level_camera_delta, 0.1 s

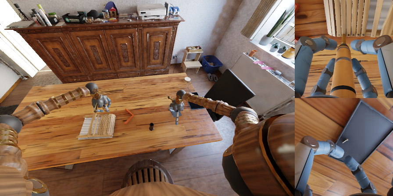R 288 957 559, 0 100 -1, 100 0 -4, 9, tips 0 -14 163, 146 0 157, 0 14 163, -144 0 159. L -391 816 512, 0 100 4, -68 3 -74, 46, tips 0 33 179, 33 0 179, 0 -33 179, -32 0 179. Base. Camera 992, 0 79 61, 100 0 0

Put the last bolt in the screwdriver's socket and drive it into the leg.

R500500500500500500501t500500500i500500500m500500500r498500498 L499501498498500500499t500500500i500500500m500500500r501500499 B500500500
